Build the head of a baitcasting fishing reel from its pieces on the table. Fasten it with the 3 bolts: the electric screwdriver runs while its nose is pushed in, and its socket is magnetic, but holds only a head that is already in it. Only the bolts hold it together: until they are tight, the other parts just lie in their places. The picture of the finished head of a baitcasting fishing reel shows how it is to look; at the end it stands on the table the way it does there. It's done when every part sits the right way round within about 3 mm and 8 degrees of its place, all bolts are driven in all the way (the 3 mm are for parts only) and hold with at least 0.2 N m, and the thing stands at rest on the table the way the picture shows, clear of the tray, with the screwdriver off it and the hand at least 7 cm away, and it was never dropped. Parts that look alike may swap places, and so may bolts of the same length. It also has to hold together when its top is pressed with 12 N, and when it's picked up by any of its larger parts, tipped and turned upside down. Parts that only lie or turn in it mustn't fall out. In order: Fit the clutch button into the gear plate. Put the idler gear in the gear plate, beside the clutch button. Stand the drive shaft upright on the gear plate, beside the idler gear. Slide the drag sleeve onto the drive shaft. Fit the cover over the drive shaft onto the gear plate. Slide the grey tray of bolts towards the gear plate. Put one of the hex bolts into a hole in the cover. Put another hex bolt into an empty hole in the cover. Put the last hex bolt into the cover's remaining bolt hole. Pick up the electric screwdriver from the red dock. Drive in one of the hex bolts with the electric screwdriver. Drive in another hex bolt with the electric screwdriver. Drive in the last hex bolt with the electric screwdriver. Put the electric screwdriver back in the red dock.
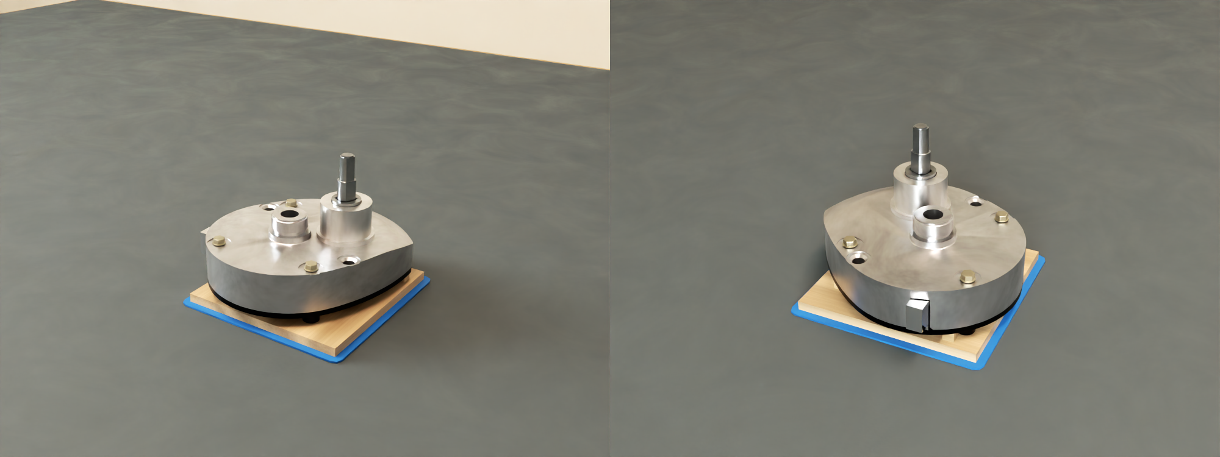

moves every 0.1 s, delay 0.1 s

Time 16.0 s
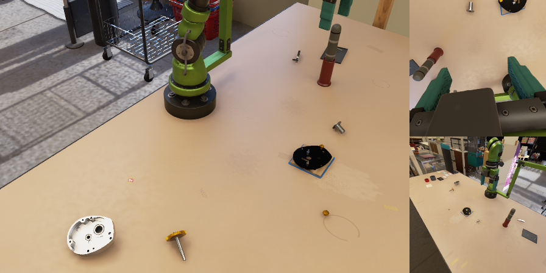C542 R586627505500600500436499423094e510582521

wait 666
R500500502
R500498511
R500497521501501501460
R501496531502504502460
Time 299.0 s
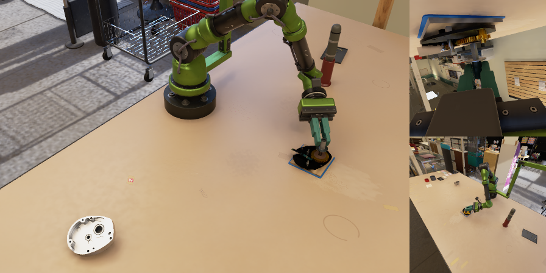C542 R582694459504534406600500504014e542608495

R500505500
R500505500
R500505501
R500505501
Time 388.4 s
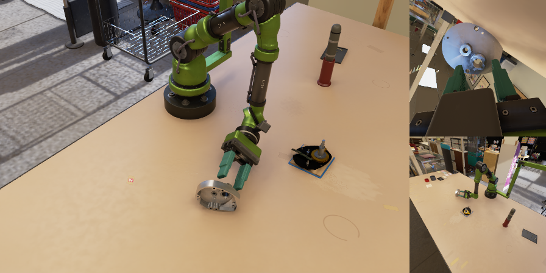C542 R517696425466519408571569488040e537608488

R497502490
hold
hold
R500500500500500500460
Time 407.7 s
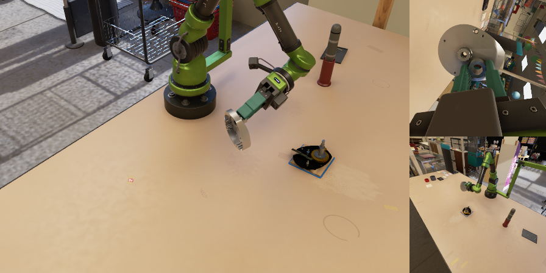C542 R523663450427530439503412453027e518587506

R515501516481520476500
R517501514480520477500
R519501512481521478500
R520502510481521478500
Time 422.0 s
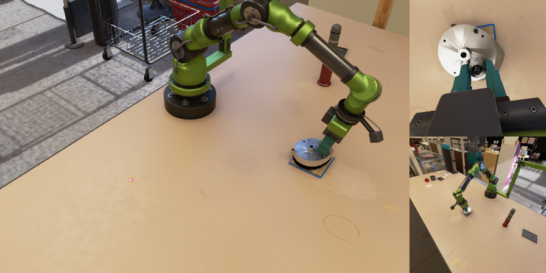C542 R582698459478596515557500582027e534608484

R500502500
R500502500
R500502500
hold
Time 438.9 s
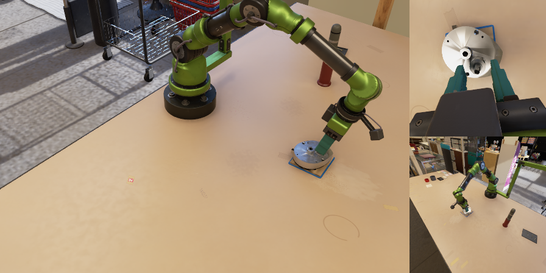C542 R582694460478596515557500582040e533607485

R483472525499490499500
R477478534499484499500
R474483538500477499500
R474485540500471498500e470473527
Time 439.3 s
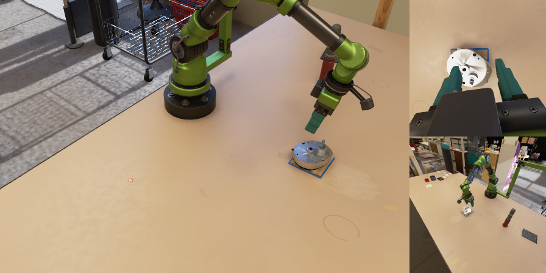C542 R574683472477597510540500592063e525595494

R476486541500469498500
R478487542500468498500
R481488544500468498500
R485490546501469498500
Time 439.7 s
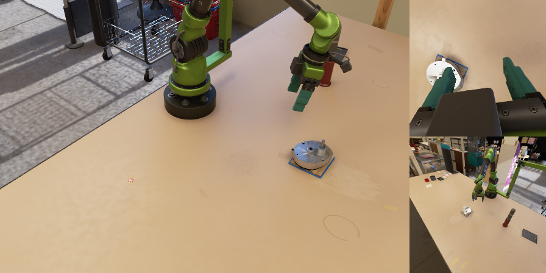C542 R564677490479598498493500600080e512584508

R490493548501469498500
R494495550501469498500
R499497550502469498500
R504499550502469498500
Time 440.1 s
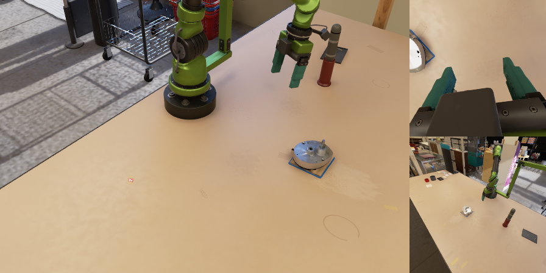C542 R560674511485598490448501585080e501580521

R508500551502469498500
R510501551502469499500
R513501550503469499500
R515500550503469499500
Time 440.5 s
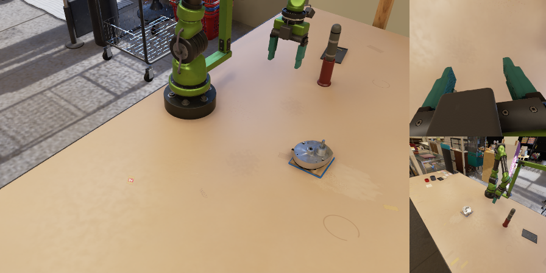C542 R563675534493599487414500551080e501579525

R518499549503469499500
R521499548503469500500
R525500546503469500500e540513492
R528501543504469500500
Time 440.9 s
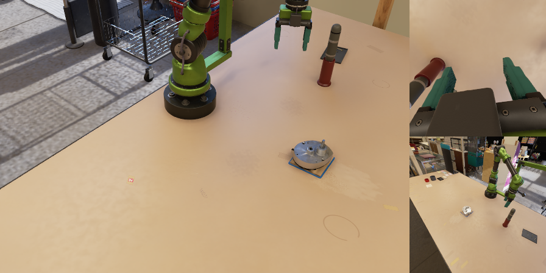C542 R572674555499599490400499505080e512582523

R533502539504469500500
R538504536503469500500
R541505531503469500500
R542506528503469501500
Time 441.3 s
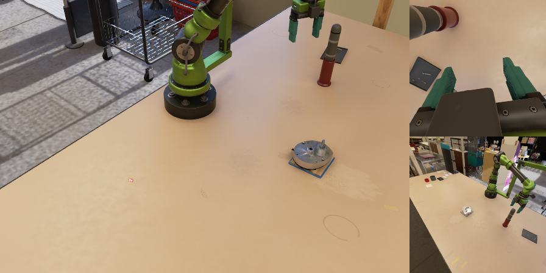C542 R587675573502600495409499458080e532591523

R545505525502468501500
R547506522502469501500
R545506519502474501500
R543506517501479501500
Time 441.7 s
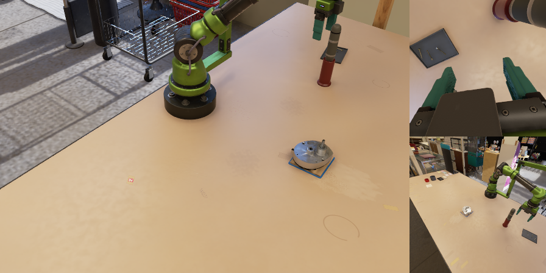C542 R607678583501600499438499422080e548606530

R538507515501486500500
R532508512501492500500
R522510507500496499500
R512512503
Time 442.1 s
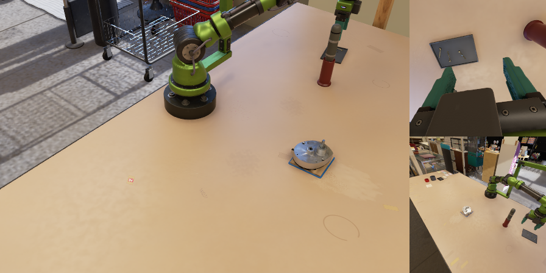C542 R622681590499600500454499411080e557623544

R506508501
R502503500
hold
hold
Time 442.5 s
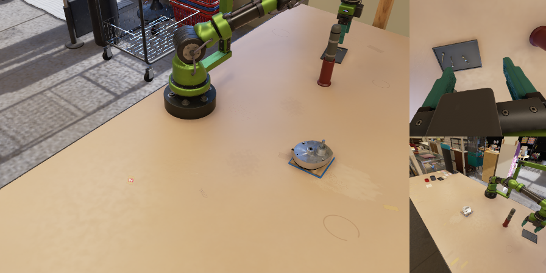C542 R624684590500600499454499411080e559627548

hold
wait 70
R500502501
R498508501
R495516502500500500460
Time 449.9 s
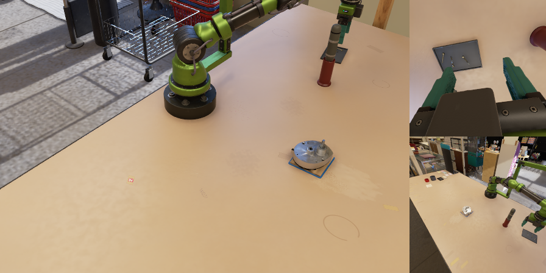C542 R624685590500600499454500411080e559627547

R493522503500500500460e504501490
R492526503500500500460
R492526503500500500466
R494523502
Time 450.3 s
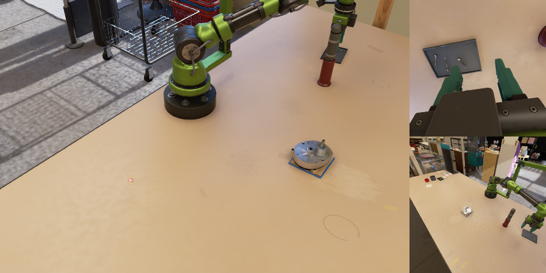C542 R620695592500600499454500411048e560628544

R497519501
R499514500
R500508500
hold
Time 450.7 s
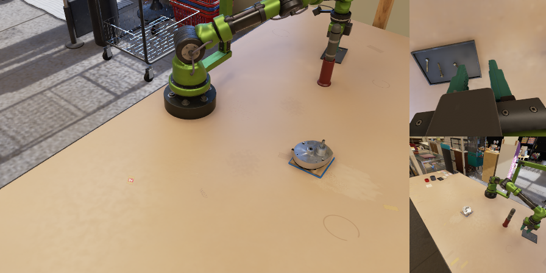C542 R619703592500600499454500411036e561630543

hold
hold
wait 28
R500502500500500500476
R500509500
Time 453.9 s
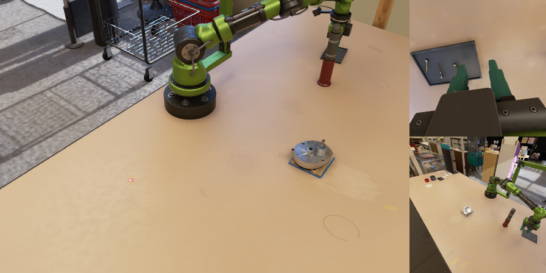C542 R619703592500600499454500411036e561630543

R500515500
R500515500501500501500
R500511500
R501505500
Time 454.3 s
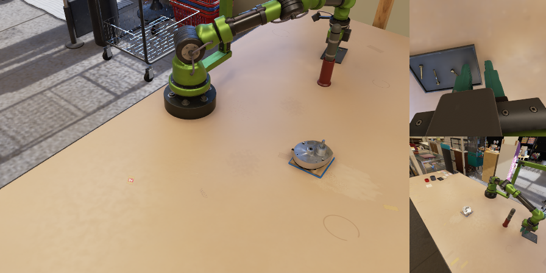C542 R619709592499600500455500411016e562632543

R500501500
hold
R500500500500500500488
hold
